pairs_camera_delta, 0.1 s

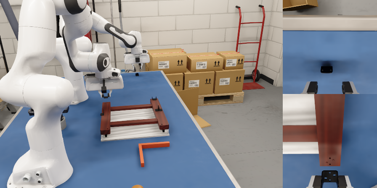R -194 5 1354, 3 92 39, -99 7 -8, 23. L -31 -211 1988, 5 98 18, 99 -7 10, 37. Camera 618, -3 -92 -38

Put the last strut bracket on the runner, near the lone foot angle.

R: position x=+0 y=+2 z=+1 grip=-4 | L: position x=+0 y=+0 z=+0
